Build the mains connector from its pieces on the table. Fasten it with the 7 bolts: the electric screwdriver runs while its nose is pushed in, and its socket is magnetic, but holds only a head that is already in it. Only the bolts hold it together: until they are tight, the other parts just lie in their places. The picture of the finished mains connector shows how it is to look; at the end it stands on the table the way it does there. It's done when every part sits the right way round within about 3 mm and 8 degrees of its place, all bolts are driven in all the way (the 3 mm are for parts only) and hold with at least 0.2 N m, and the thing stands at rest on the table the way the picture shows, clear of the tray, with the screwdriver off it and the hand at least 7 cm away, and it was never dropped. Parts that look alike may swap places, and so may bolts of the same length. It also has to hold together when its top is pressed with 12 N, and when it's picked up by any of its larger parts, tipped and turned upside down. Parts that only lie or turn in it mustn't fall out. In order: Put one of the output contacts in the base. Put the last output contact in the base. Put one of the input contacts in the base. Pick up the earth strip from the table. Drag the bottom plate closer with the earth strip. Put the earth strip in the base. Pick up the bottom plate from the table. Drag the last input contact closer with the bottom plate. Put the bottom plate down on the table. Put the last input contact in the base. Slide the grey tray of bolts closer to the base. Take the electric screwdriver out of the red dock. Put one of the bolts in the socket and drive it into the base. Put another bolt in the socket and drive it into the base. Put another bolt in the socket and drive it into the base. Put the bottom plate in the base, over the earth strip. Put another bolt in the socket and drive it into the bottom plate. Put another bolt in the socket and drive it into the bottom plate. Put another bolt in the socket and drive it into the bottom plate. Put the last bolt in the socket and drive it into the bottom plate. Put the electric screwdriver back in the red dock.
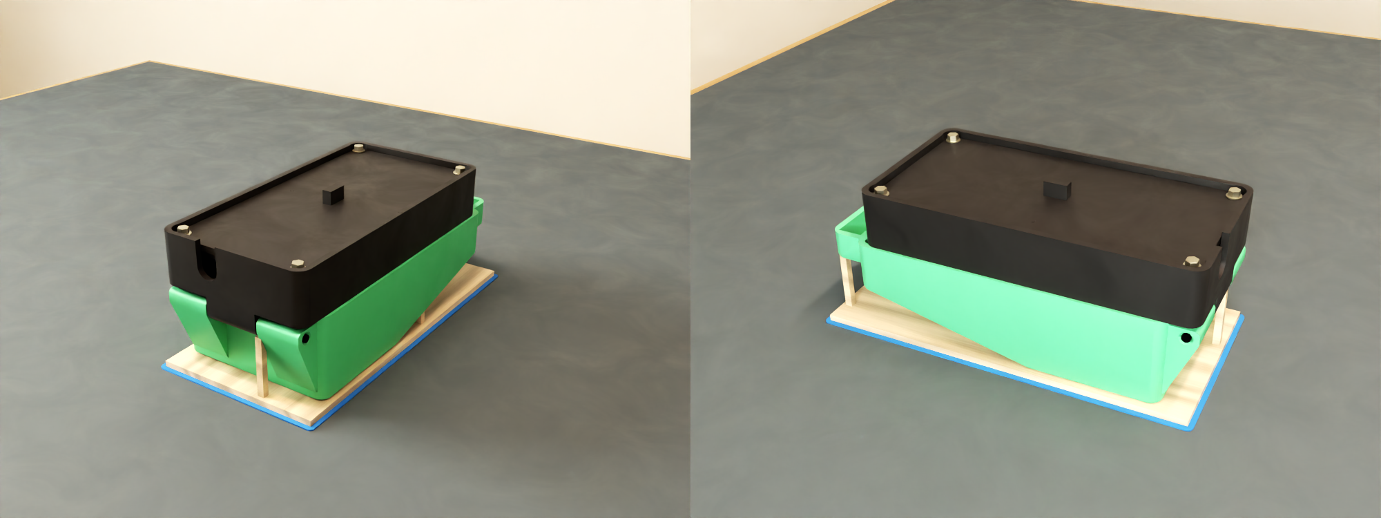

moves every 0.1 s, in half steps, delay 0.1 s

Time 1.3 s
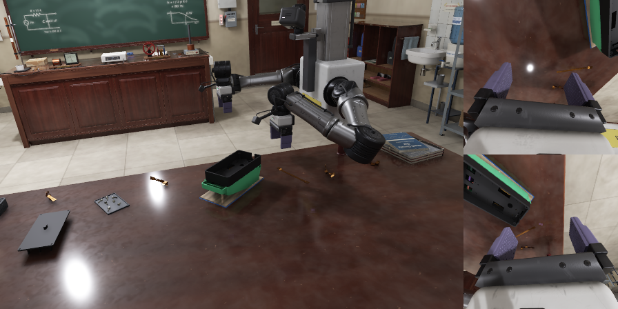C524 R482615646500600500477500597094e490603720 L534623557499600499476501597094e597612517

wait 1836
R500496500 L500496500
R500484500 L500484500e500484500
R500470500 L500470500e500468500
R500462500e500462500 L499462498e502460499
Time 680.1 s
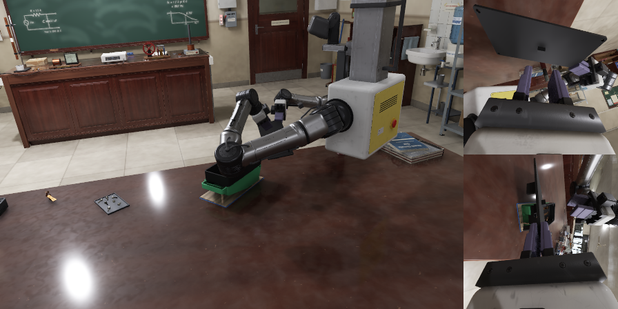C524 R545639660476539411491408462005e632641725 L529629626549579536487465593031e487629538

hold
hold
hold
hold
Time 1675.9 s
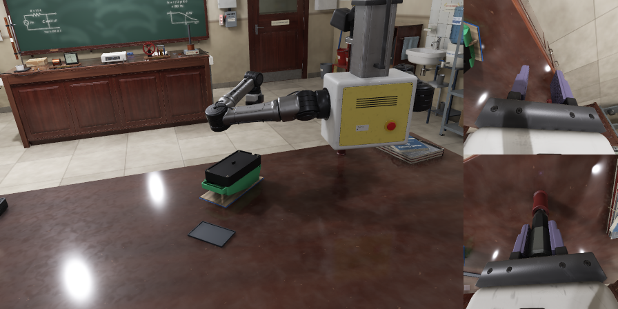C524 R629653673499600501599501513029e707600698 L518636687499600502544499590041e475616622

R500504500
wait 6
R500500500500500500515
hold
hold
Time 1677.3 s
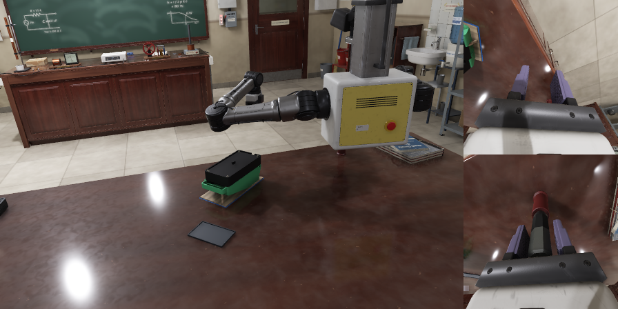C524 R629655673499600501599501513044e707601698 L518636687499600502544499590041e475616622

R500488500
R500472500
R502452499
R502440499500500500503
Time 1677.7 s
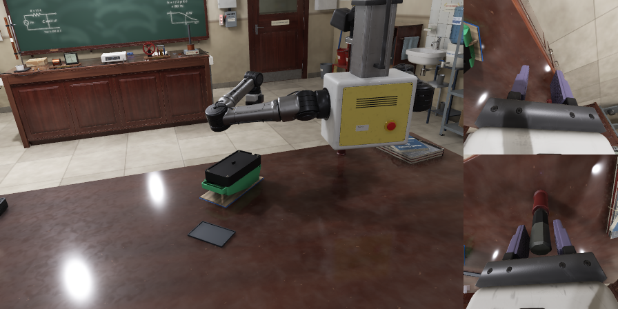C524 R629649673499600501599501513044e707598698 L518636687499600502544499590041e475616622

R502434499
R500438500499502498504
R500454500
R499470498500500500500
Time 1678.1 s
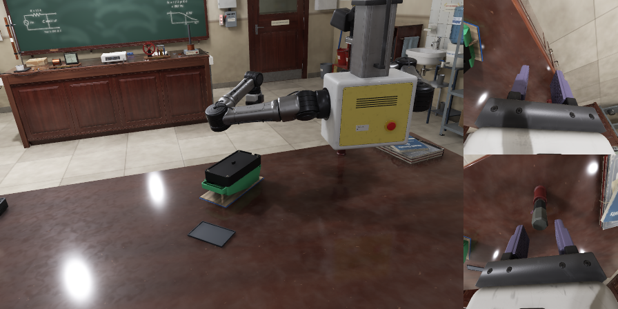C524 R629637673500600500599500512048e707589697 L518636687499600502544499590041e475616622

hold
R500496500
hold
hold
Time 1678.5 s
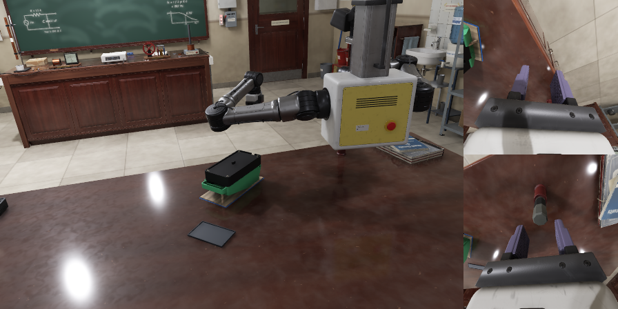C524 R629635673500600501599500512048e707588697 L518636687499600502544499590041e475616622

hold
hold
hold
hold
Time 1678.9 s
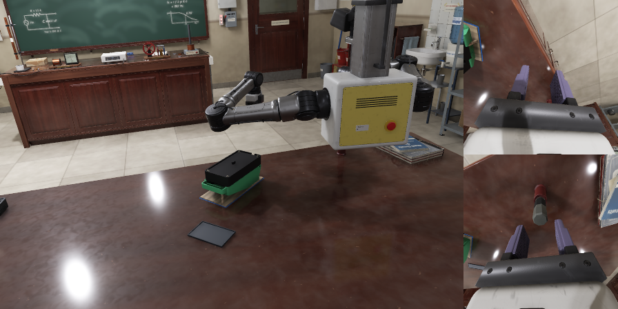C524 R629635673500600501599500512048e707588697 L518636687499600502544499590041e475616622

hold
hold
hold
hold
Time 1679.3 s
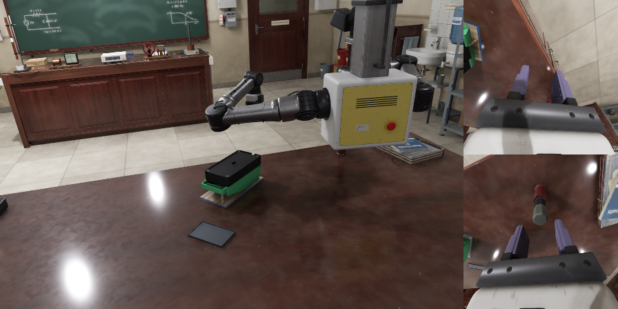C524 R629635673500600501599500512048e707588697 L518636687499600502544499590041e475616622

done
